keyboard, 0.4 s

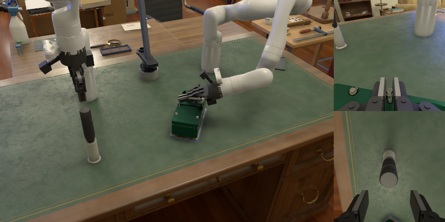R -267 527 805, 0 100 0, -40 0 92, 54. L 71 710 1029, -95 30 0, 2 5 100, 8. Camera 829, 0 60 80, 100 0 0

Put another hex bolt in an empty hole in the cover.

L> a1 f2 x1
